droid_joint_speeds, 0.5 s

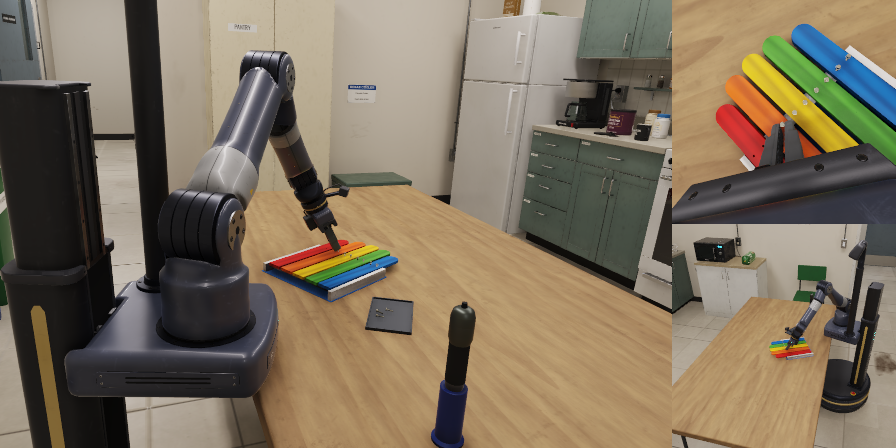R joints -74 56 75 -36 40 86, 302 525 50, 43 11 -89, 25 -97 0, 6. Torso joints 472. Base. Camera 234 -770 522, 5 95 -30, 100 -4 4

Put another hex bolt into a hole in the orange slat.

[0.00, 0.02, -0.01, -0.01, -0.01, 0.02, 1.00, 0.000, 0.000, 0.000, 0.000]
